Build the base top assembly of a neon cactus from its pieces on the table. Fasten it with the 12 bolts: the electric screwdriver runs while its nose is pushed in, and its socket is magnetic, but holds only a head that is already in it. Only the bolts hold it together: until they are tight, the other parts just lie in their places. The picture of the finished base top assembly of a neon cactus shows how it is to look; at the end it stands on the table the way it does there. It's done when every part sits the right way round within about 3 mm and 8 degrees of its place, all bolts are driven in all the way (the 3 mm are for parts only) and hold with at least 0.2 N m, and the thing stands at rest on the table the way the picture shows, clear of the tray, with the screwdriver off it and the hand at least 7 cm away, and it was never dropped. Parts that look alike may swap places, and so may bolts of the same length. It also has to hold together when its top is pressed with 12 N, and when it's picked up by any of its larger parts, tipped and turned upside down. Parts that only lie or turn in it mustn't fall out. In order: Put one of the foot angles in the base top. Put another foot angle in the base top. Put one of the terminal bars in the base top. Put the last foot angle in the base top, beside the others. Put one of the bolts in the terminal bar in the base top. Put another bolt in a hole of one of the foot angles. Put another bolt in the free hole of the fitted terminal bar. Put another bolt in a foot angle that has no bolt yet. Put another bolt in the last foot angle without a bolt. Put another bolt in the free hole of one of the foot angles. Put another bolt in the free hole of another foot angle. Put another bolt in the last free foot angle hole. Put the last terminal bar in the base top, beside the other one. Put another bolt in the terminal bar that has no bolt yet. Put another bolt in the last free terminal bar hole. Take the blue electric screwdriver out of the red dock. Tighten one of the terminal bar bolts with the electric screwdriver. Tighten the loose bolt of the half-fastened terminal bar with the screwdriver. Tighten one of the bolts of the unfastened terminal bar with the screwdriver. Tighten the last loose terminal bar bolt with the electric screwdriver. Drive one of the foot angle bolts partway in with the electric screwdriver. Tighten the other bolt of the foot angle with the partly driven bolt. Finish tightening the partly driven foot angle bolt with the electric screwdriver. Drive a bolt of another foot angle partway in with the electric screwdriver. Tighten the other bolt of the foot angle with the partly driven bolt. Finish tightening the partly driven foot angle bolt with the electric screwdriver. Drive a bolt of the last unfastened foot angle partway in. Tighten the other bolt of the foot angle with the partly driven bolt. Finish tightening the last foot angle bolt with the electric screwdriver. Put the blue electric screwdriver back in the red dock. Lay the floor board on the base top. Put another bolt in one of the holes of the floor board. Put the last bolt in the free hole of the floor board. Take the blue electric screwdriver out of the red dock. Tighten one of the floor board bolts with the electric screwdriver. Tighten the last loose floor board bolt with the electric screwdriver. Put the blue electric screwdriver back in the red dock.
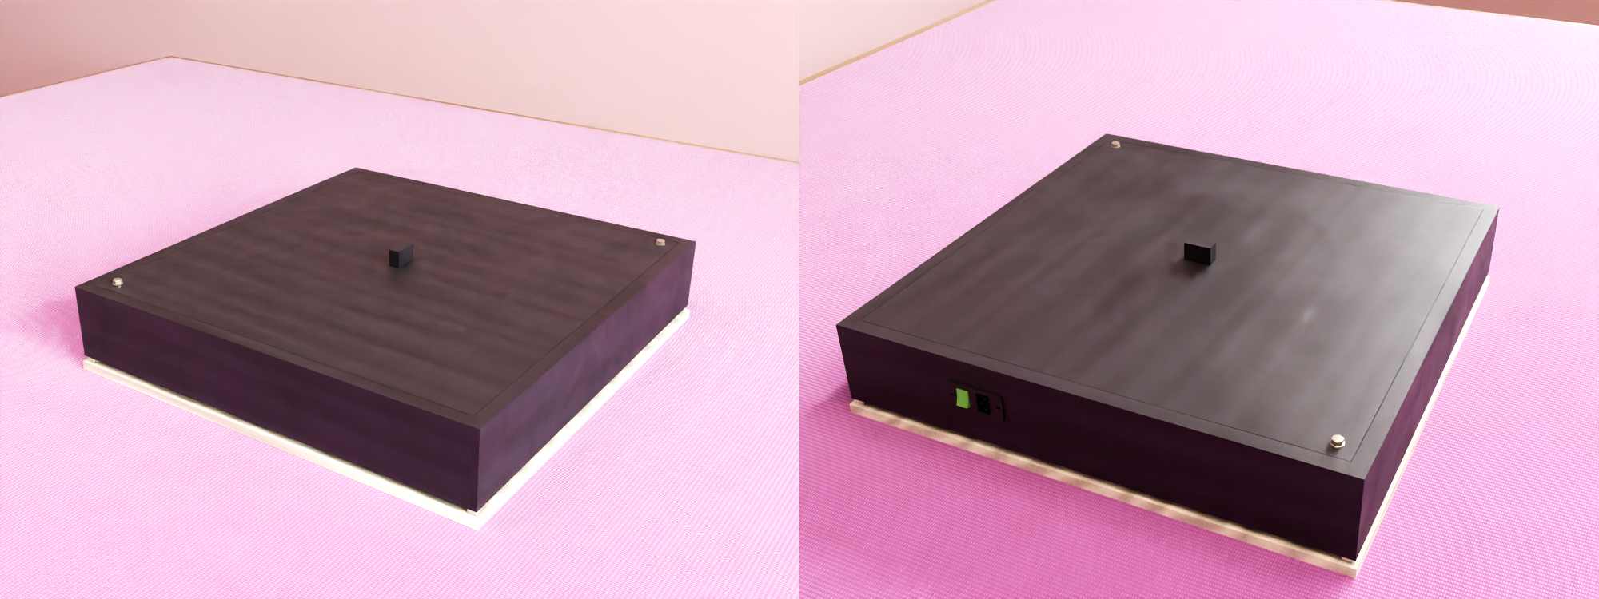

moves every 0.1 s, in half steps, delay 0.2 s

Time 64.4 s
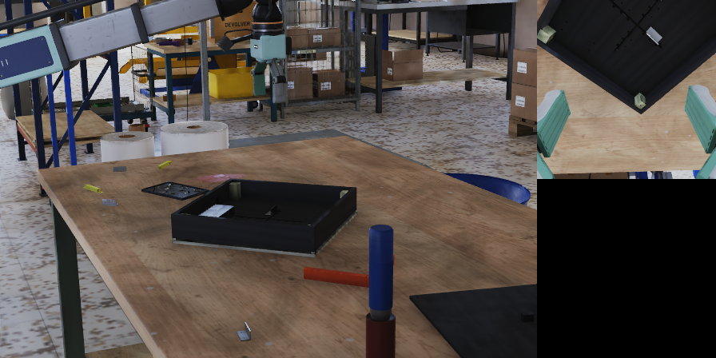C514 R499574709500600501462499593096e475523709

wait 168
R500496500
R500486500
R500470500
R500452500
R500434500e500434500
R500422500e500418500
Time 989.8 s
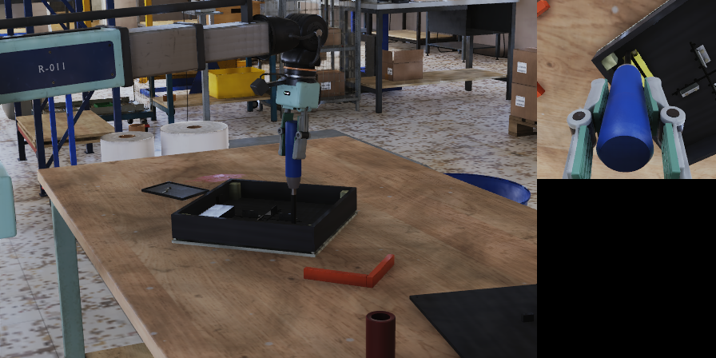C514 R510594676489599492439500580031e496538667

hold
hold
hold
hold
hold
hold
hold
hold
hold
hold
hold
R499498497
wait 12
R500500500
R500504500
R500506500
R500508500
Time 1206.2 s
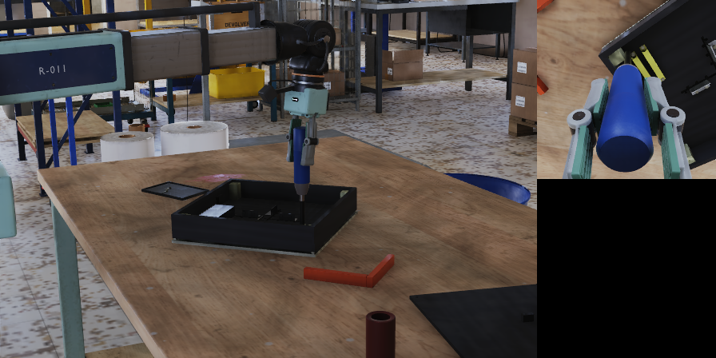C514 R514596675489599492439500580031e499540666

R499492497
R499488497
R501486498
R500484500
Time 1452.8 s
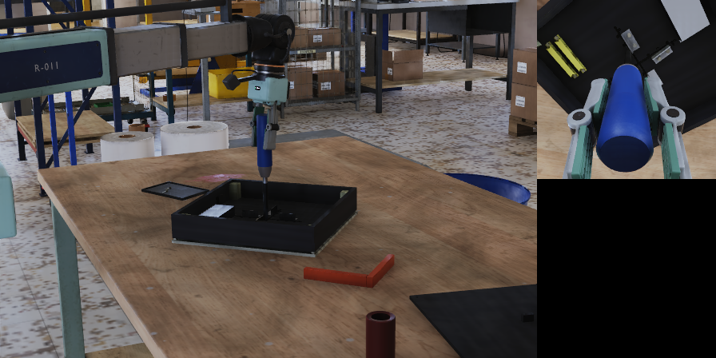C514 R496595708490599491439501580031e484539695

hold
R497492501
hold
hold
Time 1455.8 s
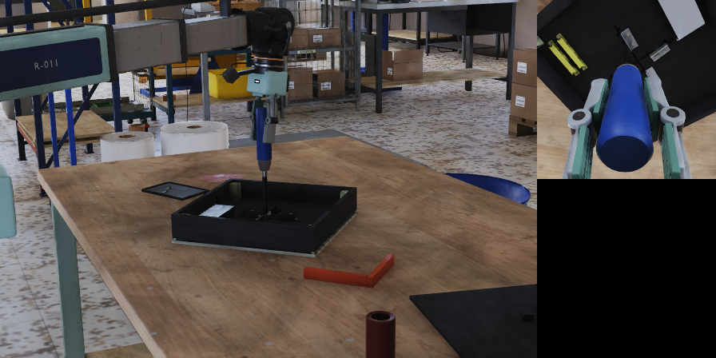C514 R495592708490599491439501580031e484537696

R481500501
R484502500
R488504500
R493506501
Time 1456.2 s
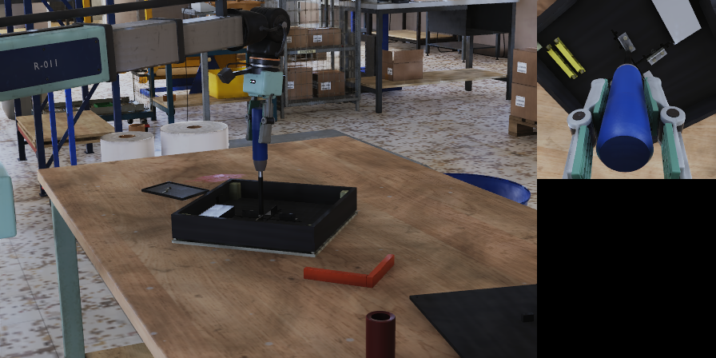C514 R493592708490599491439501580031e482537696

R497508501
R500508500
hold
hold
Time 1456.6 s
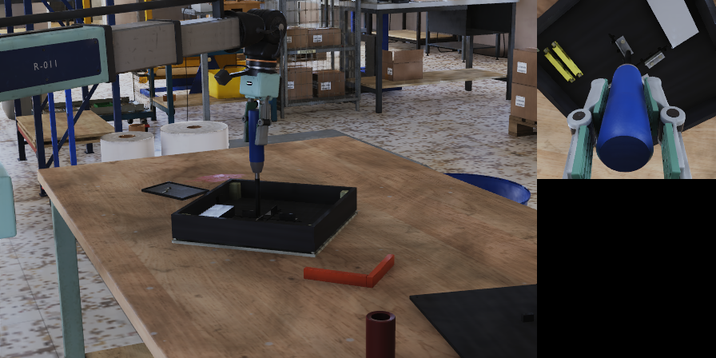C514 R491593708490599491439501580031e481538696

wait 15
R498498499
hold
hold
hold
hold
hold
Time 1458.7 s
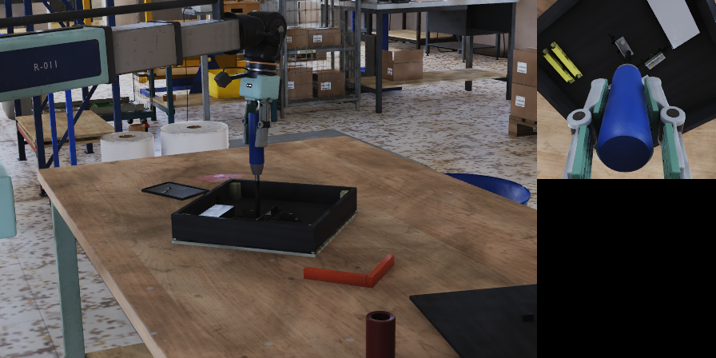C514 R491594708490599491439501580031e481538695

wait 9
R500500500
hold
R500502500
hold
R500502500
hold
R500502500
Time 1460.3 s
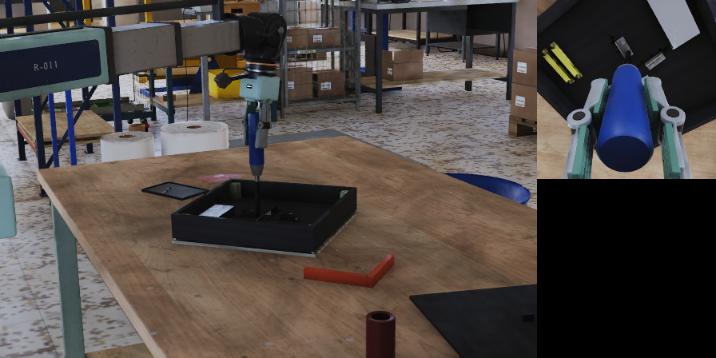C514 R491595708490599491439501580031e481539695

hold
R500500500
hold
hold
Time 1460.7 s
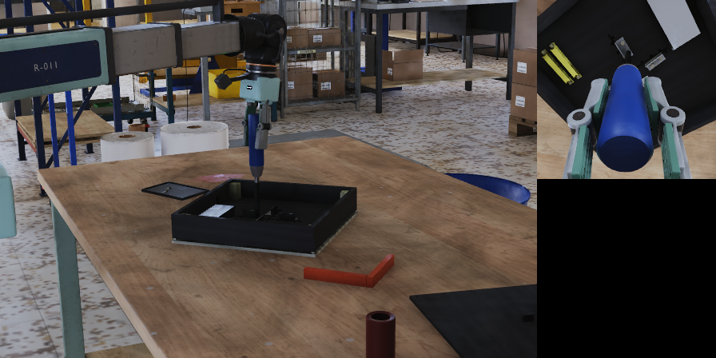C514 R491595708489599491439501580031e481539696

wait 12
R500502500
R500504500
R500508500
R500510500
hold
hold
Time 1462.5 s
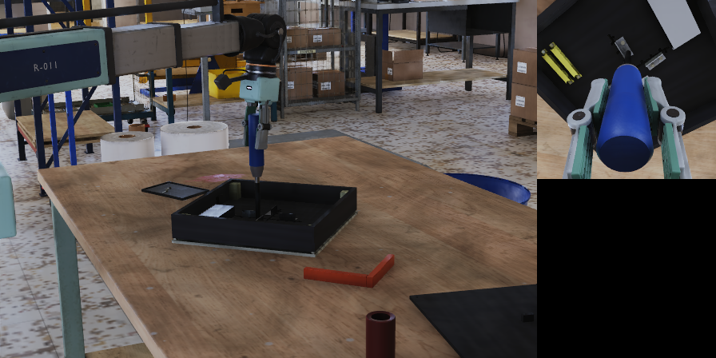C514 R491595708490599491439501580031e480539695

hold
hold
hold
hold
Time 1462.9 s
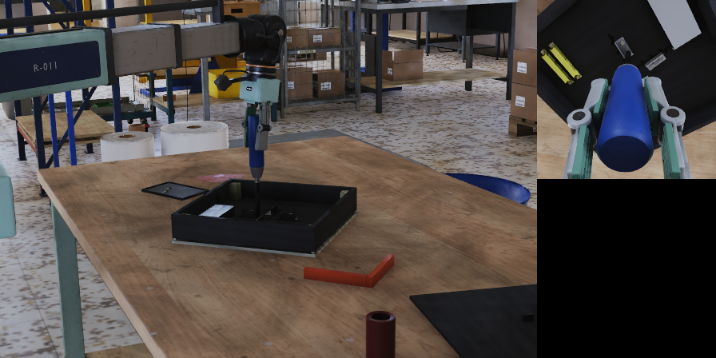C514 R491596708490599491439501580031e481540696

R500508500
hold
hold
hold
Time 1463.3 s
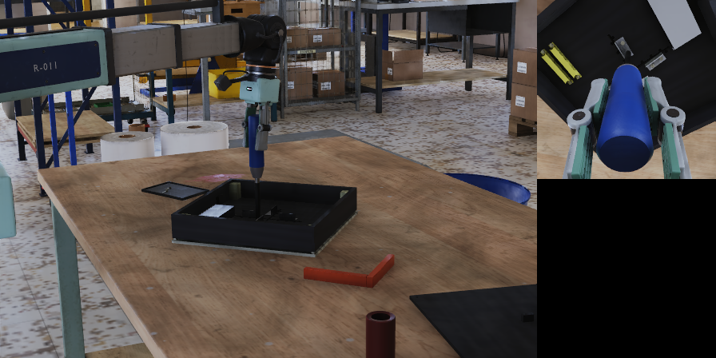C514 R491596708490599491439501580031e481540696

hold
hold
hold
R500508500
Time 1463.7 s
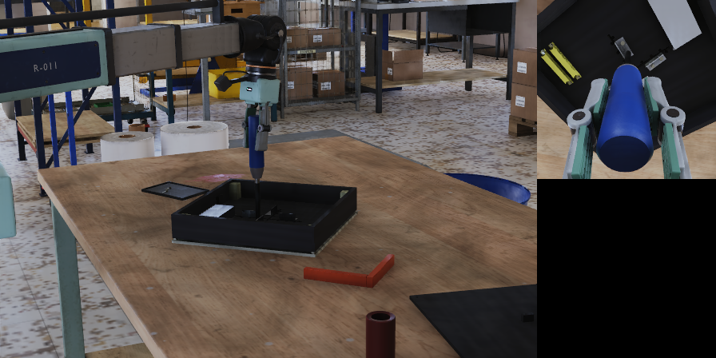C514 R491596708490599491439501580031e481540696

hold
hold
hold
hold
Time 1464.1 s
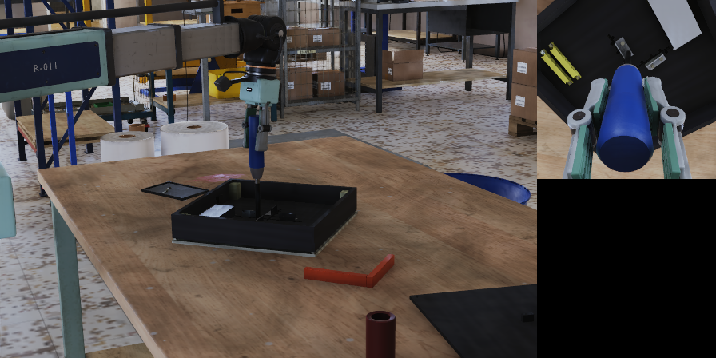C514 R491596708490599491439501580031e481540696

hold
hold
hold
R500504500
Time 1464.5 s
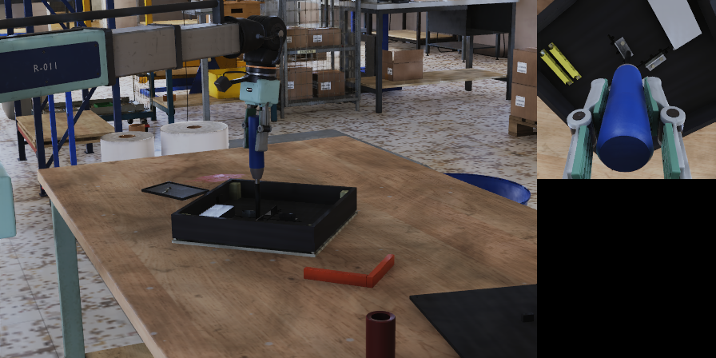C514 R491596708490599491439501580031e481540696

R500500500
R500496500
R500494500
R500490500
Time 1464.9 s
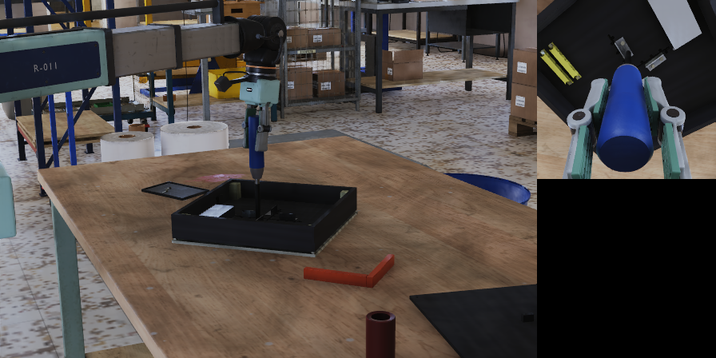C514 R491596708490599491439501580031e481540696

R498486499
R498484499
hold
hold
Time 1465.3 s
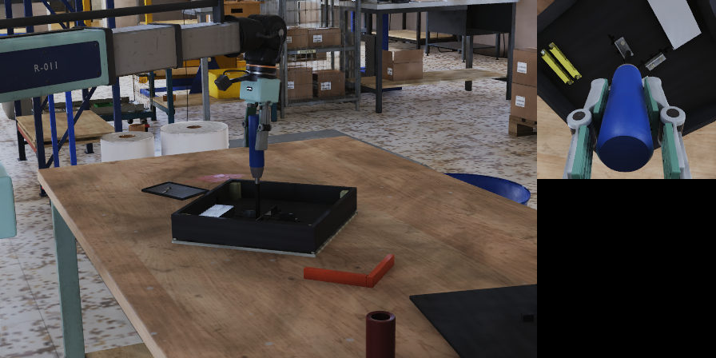C514 R491595708490599491439501580031e481539695

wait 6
R500496500
R500490500
R500482500
R500474500
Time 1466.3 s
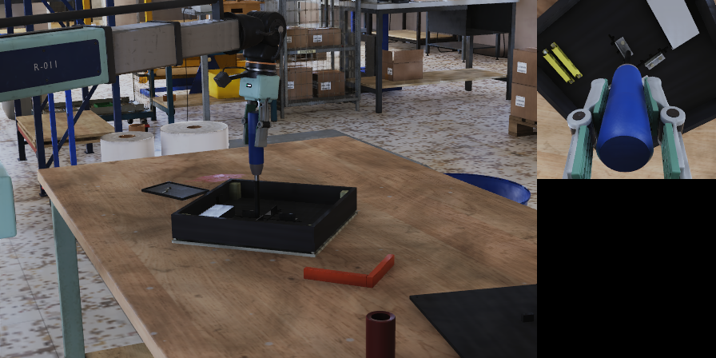C514 R491594708490599491439501580031e480538695

R499470497
R497470494
R496480491
R498498492
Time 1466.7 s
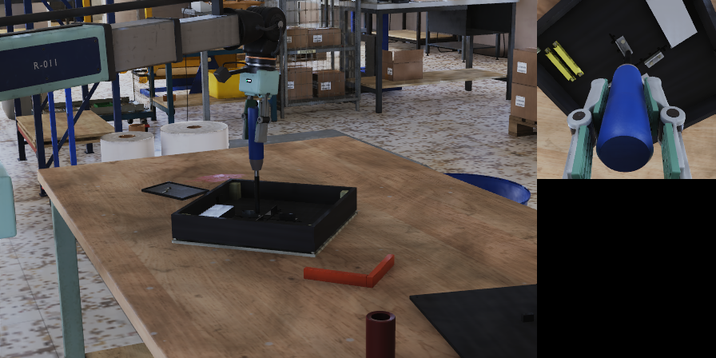C514 R491591708490599491439501580031e480536695

R498514495
R499520497
R500518500
R498512499
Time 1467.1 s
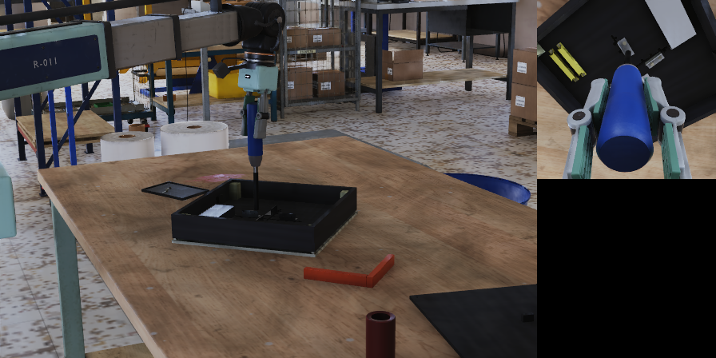C514 R491589707490599491439501580031e480535694

R500508500
hold
R500502500
hold
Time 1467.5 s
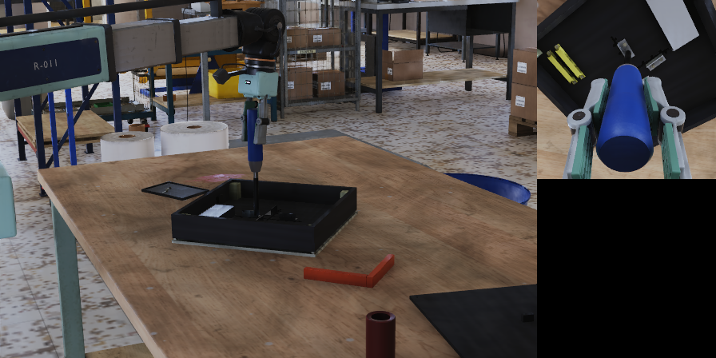C514 R491592707490599491439501580031e480537694

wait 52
R498498499
R497496494
R493496489
R491494483
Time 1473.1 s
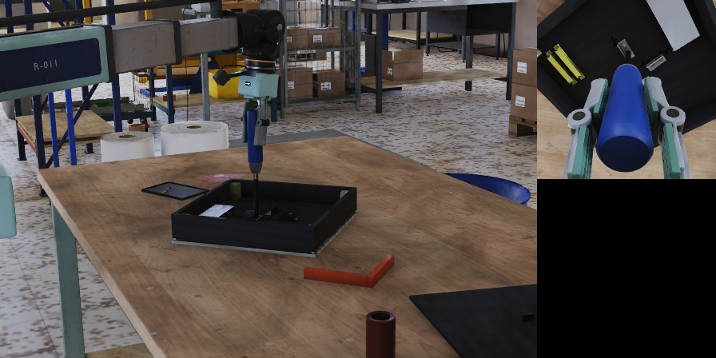C514 R491593707490599491439501580031e480537694

R491496483
R492498486
R494500490
R496504495
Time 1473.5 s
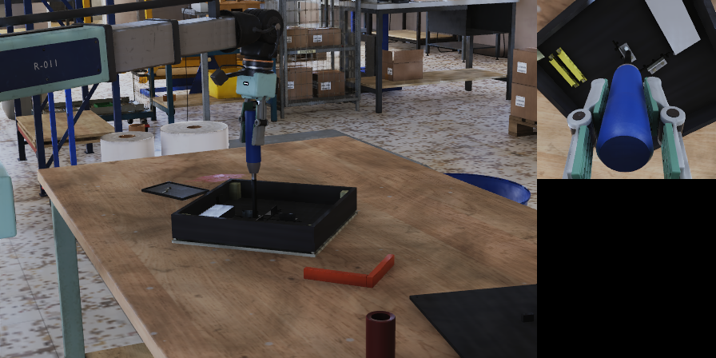C514 R489592705490599491439501580031e479537692

R499506497
R500506500
R500504500
hold
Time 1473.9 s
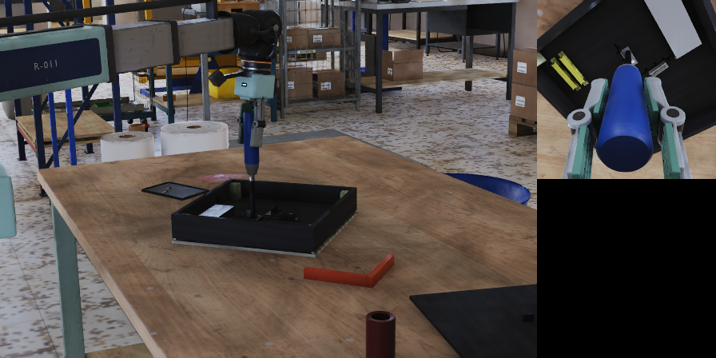C514 R489593704490599491439501580031e478537691

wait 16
R500500500
hold
R500502500
hold
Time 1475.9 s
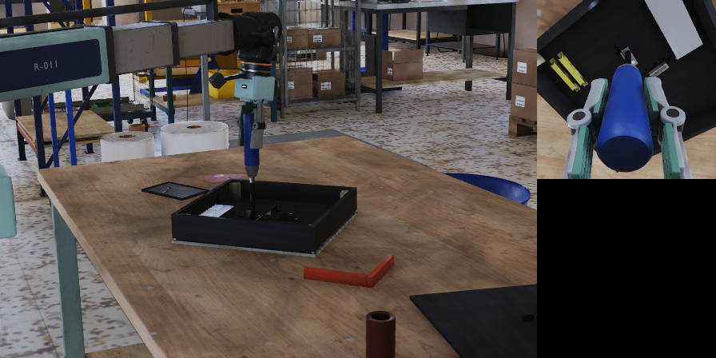C514 R489594704490599491439501580031e478538691

R500502500
hold
hold
R500500500
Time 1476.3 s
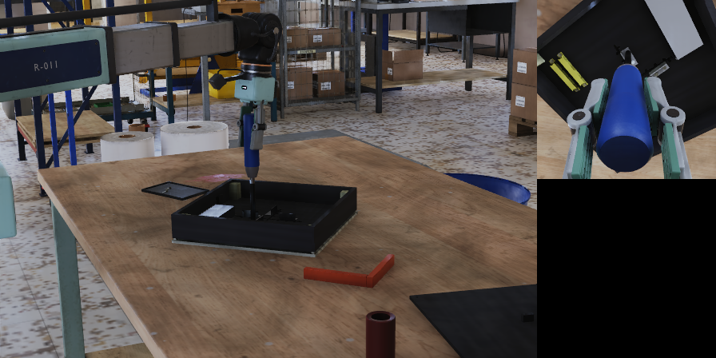C514 R489594704490599491439501580031e478539691

hold
hold
hold
hold
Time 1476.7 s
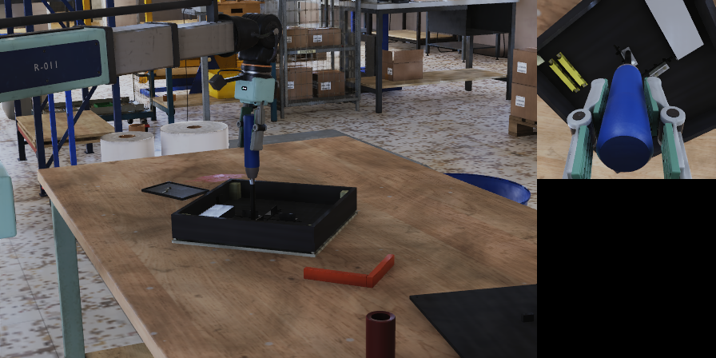C514 R489595704490599491439501580031e478539691

hold
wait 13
R503498499
hold
hold
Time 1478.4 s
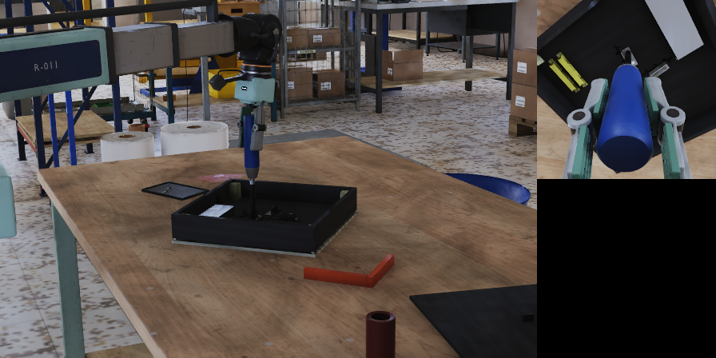C514 R489595704490599491439501580031e478539691

R503500499
hold
hold
hold
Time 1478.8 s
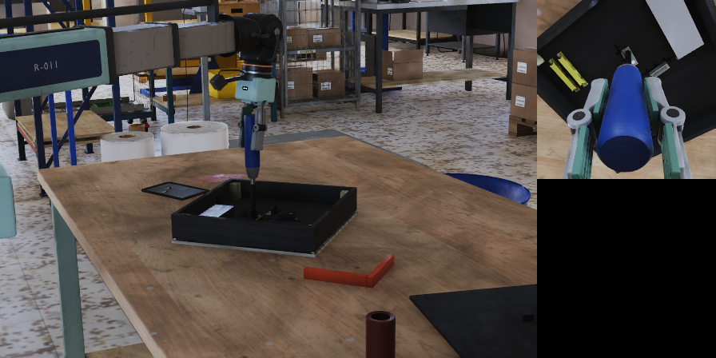C514 R489595704489599491439501580031e478539691

hold
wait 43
R500498500
R499498502
R497496501
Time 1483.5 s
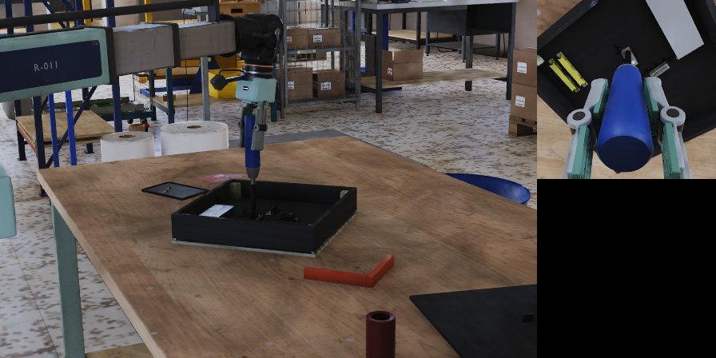C514 R489595704489599491439500580031e479539691

R496494502
R496492502
R497492501
hold
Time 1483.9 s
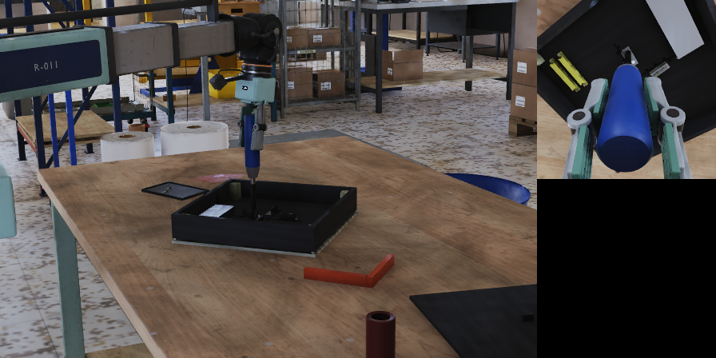C514 R489595704490599491439501580031e478539691

hold
R500496500
hold
hold
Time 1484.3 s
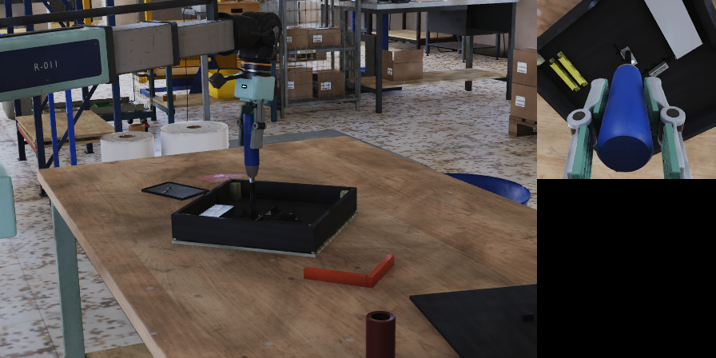C514 R489594704490599491439501580031e478538691

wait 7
R497498501
R493496501
R487496502
R485496503
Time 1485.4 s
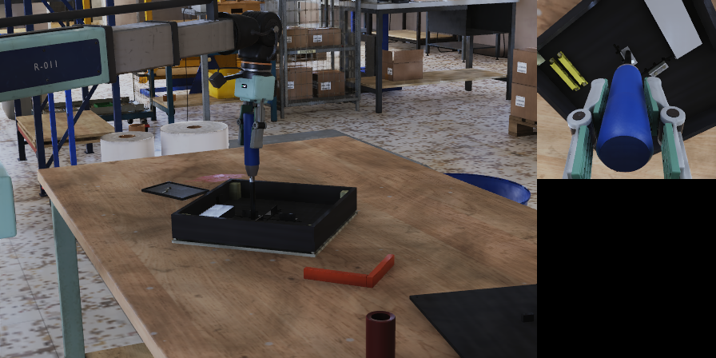C514 R489594704490599491439501580031e478538691

R486498504
R489502503
hold
hold
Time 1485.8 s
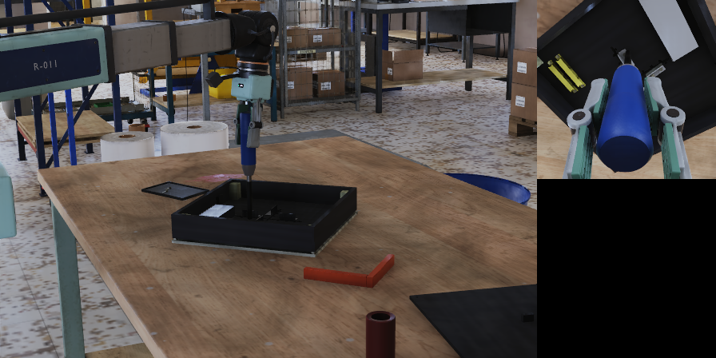C514 R487593704490599491439501580031e476538692

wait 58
R500500500
R501504498
R501506498
R501508498
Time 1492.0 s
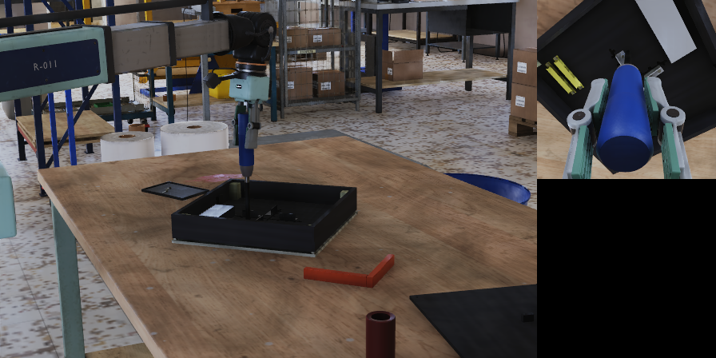C514 R486594705490599491439501580031e475538692

R500506500
R500506500
hold
R500502500
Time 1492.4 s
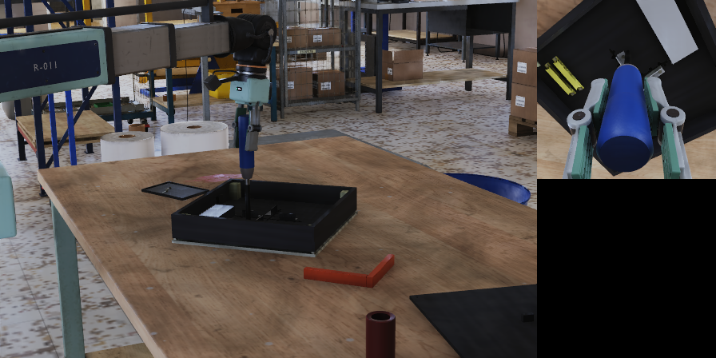C514 R486595704490599491439501580031e476539692

hold
hold
hold
hold
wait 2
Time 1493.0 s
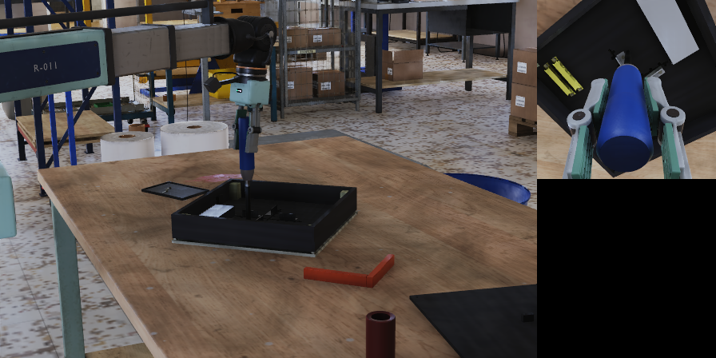C514 R486596704490599491439501580031e476540692

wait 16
R501498498
R503498499
hold
R503498499
R503498499
hold
R504498498
hold
hold
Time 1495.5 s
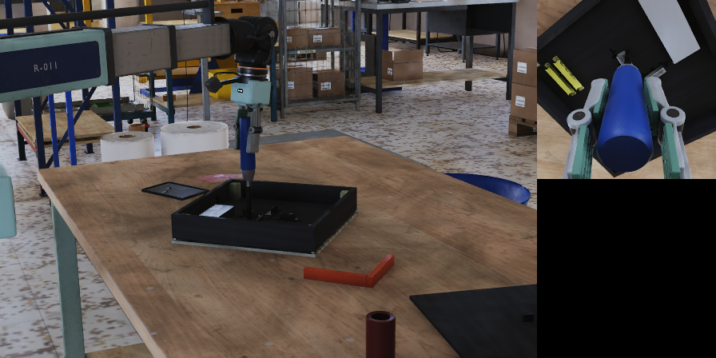C514 R487596704490599491439501580031e476540692

R503498499
R503498499
hold
hold
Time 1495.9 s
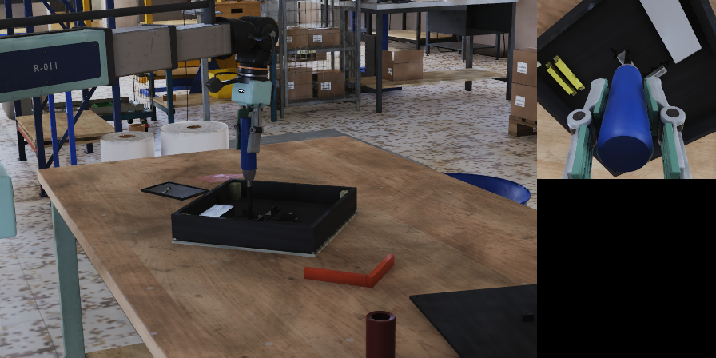C514 R487596704490599491439501580031e476540691

hold
hold
hold
hold
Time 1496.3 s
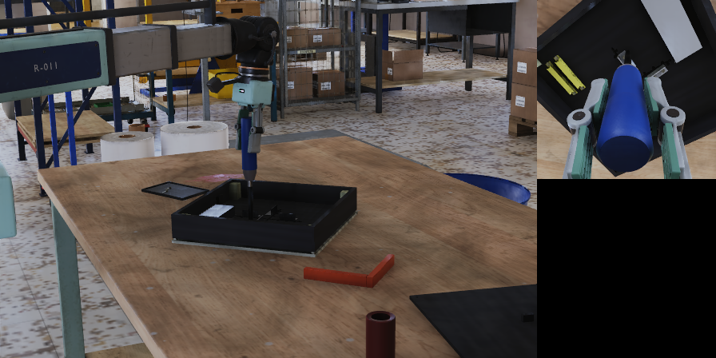C514 R487596704490599491439501580031e477540691

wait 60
R497496501
R497490501
R497484501
R501480498
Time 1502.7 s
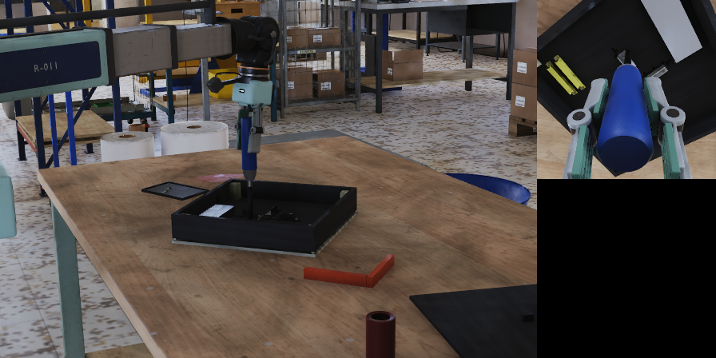C514 R487596704490599491439501580031e477540691

R504478498
R511480493
R517482491
R523488488
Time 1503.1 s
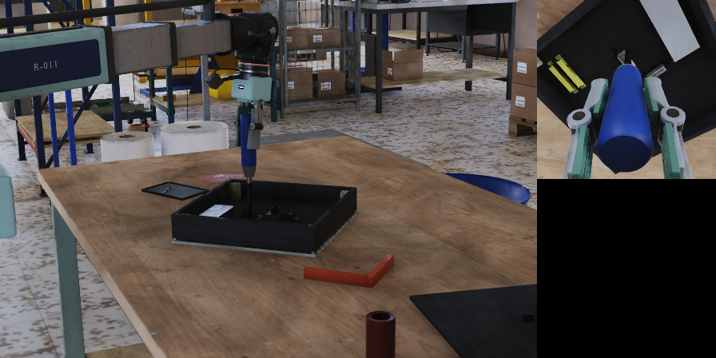C514 R487594704490599491439501580031e477538691

R526494487
R526498487
R522502489
R516506493
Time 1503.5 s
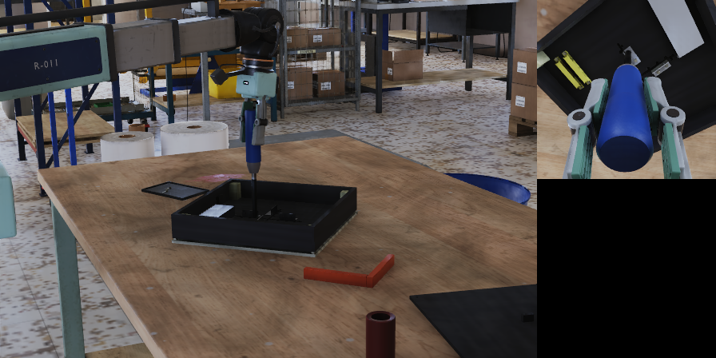C514 R490592703490599491439501579031e479536690

R509510496
hold
R503506499
hold
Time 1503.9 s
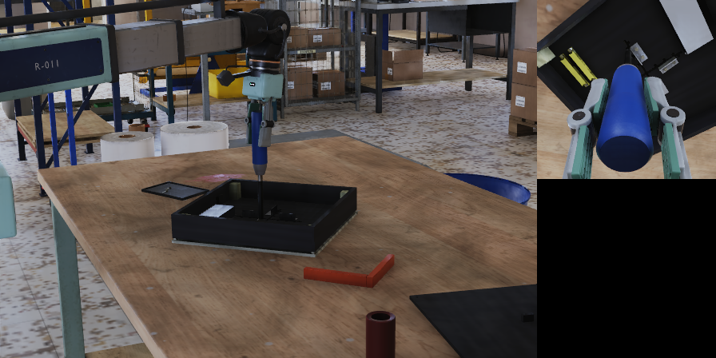C514 R493593701490599491439501580031e482537689

hold
hold
hold
hold
